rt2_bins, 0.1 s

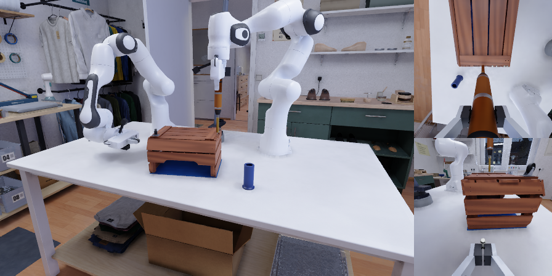R 419 -270 93, -17 98 -12, 98 17 0, 2. L 382 152 371, 2 -2 -100, -97 -23 -1, 31. Camera 1372 523 468, -88 -38 -29, -39 92 -1

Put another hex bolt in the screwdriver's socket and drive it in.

0 128 128 128 128 128 128 244 128 128 128 128 128 128 255
